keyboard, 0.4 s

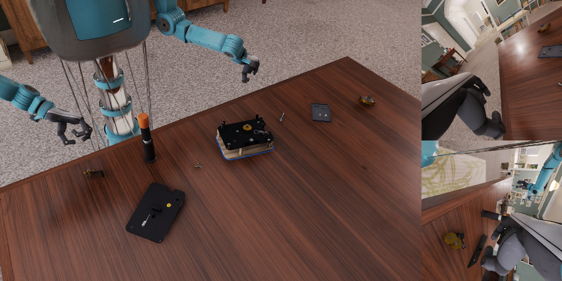R -438 808 770, 37 61 -70, 86 5 50, 9, tips 18 30 106, 18 64 108, 7 43 74. L 175 822 1168, 10 99 -5, -57 2 -82, 25, tips 16 -19 106, 16 -74 108, 6 -44 74. Base. Camera 1698, 0 72 70, 100 0 0

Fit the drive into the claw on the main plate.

R> d2 f17 s5 L> x1
